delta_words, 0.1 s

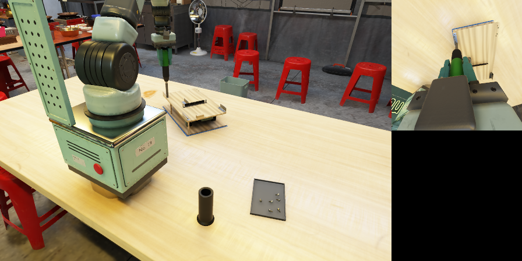R -139 341 1162, 0 100 0, 91 0 42, 30. Camera 579, 0 51 86, 100 1 0

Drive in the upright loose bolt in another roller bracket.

R left 1 up 1 near 1 tipaway 0 close 30
